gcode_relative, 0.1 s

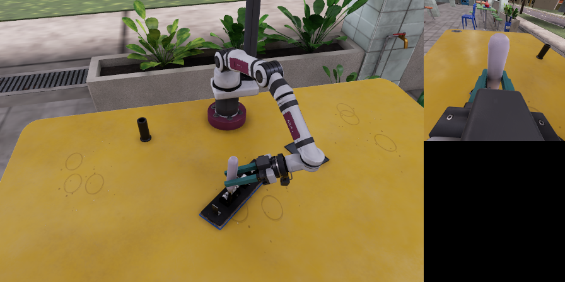R 470 -97 153, -21 -91 -37, -98 21 2, 29. Camera 1053 -237 860, -73 11 -68, 18 98 -2

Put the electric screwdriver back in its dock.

G91 G1 X1.8 Y1.2 Z11.7 A0.0 B0.0 C0.0 S0.0
